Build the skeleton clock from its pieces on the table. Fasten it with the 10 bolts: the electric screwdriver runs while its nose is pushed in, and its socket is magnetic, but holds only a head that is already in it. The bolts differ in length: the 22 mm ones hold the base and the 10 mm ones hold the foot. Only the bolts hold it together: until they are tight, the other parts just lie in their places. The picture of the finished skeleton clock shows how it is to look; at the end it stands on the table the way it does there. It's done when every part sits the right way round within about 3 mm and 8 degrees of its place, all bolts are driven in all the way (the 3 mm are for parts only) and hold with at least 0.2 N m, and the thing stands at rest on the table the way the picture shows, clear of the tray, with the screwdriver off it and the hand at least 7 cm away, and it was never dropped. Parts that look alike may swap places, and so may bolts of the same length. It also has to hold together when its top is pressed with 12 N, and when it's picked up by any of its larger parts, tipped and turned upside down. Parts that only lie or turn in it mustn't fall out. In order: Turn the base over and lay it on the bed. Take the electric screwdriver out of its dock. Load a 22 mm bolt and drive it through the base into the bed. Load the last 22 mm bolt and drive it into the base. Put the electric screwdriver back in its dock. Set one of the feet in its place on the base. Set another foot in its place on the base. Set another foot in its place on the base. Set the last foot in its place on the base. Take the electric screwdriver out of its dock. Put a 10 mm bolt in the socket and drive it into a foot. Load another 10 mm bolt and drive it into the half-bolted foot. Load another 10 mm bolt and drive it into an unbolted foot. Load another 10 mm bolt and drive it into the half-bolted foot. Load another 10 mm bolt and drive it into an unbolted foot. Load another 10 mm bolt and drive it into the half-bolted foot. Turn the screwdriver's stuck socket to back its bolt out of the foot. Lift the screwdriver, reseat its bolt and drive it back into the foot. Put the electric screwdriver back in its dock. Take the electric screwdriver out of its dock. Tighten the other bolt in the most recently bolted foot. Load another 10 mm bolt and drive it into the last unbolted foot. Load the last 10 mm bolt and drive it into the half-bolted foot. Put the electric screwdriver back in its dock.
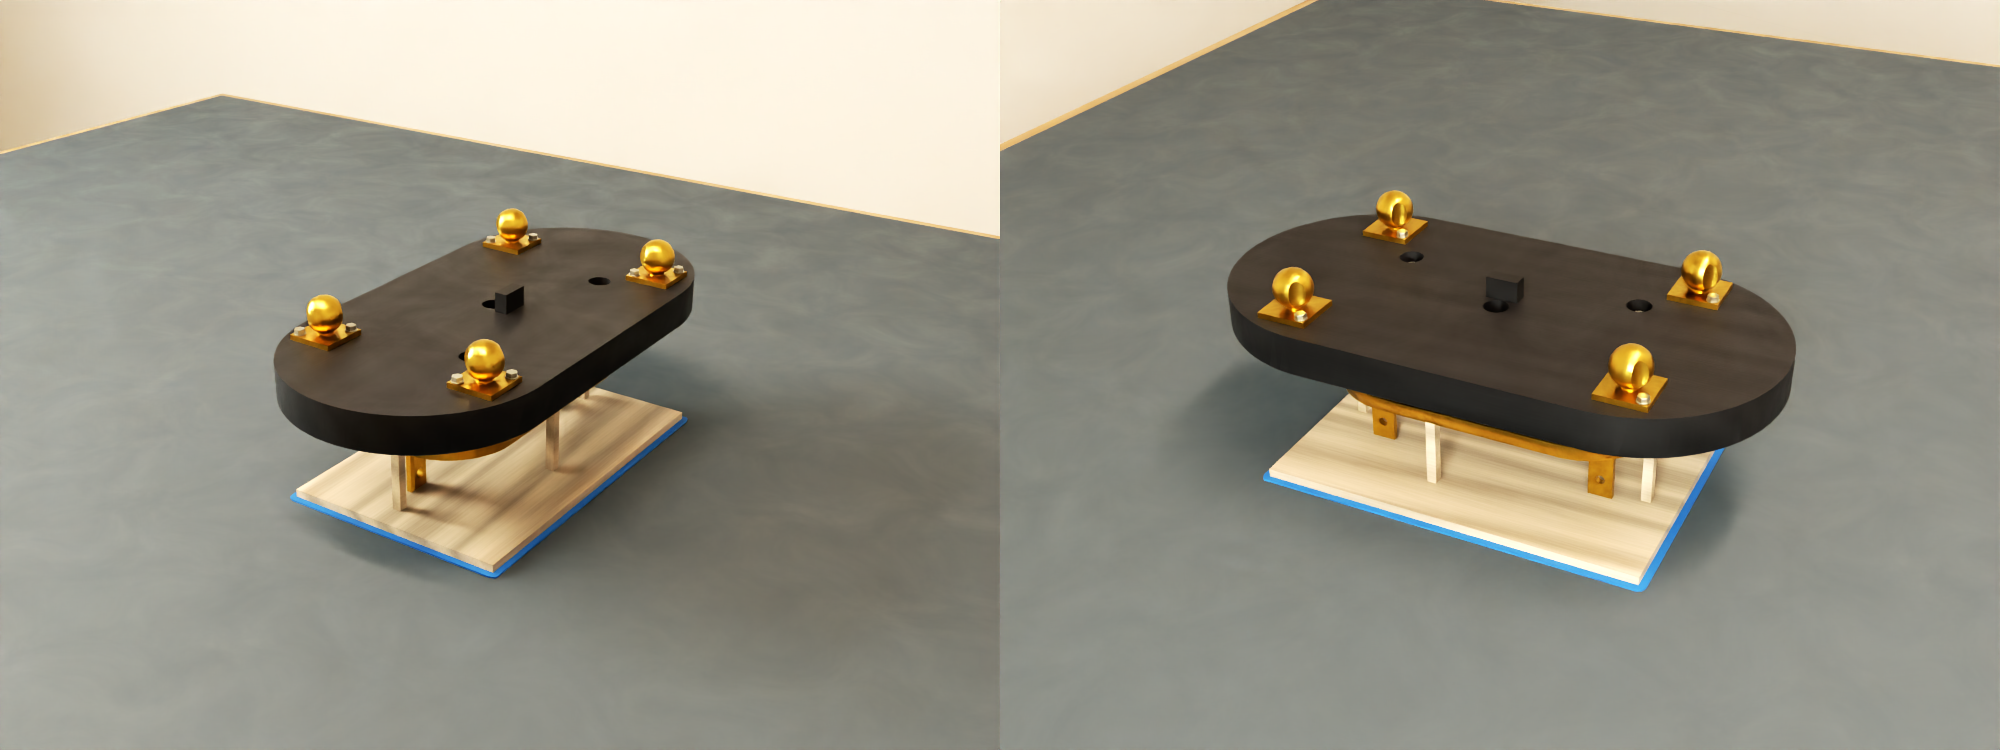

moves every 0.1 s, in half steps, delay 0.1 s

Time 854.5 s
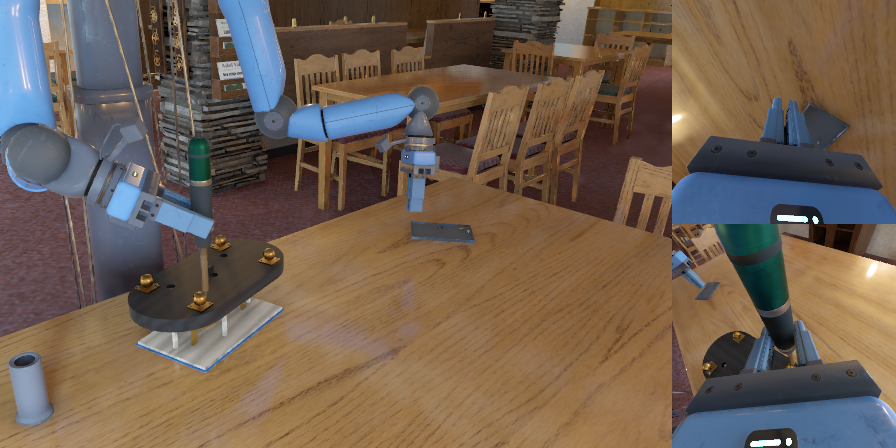C523 R458581452588545516518500402030e371573512 L552619571498597478482522596009e472572588

L571514580521506495500
L571514578520506497500
L568514573518506499500
L558516564516504500500
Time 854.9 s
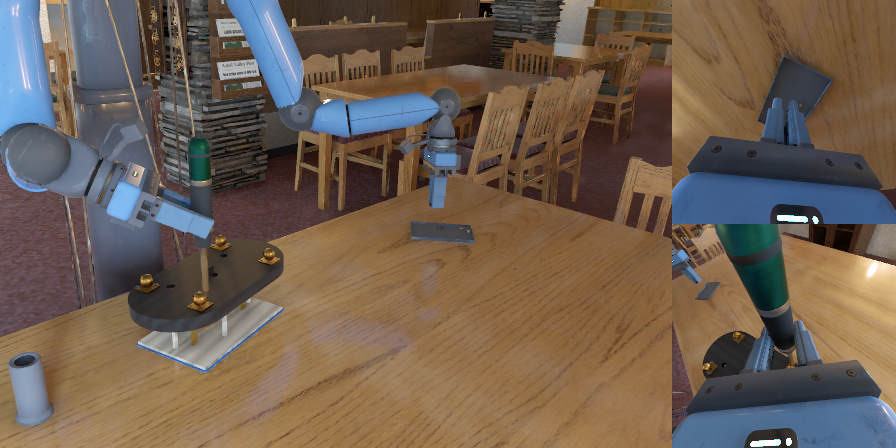C523 R458581452588545516518500402030e371573512 L567622587500600492488508599009e485568590

L539524541512504498500
L519528519506502499500
L507518507
hold
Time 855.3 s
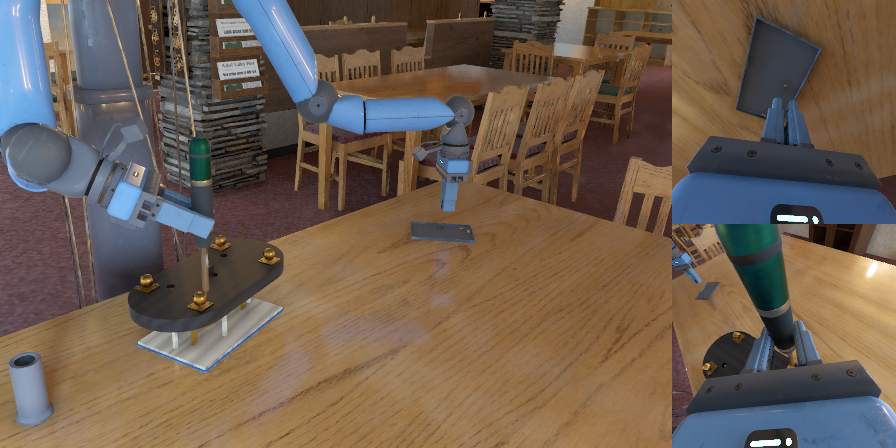C523 R459581452588545516518500402030e371573512 L574628595499600498489502599009e494563592

L500500500
hold
hold
hold
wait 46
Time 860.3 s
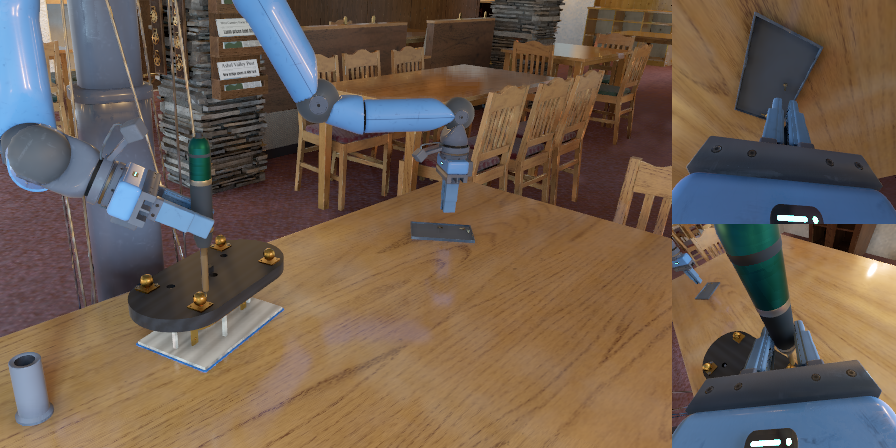C523 R458581452588545516518500402030e371573512 L574628595500600498489502599009e494563592

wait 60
R501500504 L500510500
R503504510 L500528500
R504506512 L500540500
R504506512 L500542500
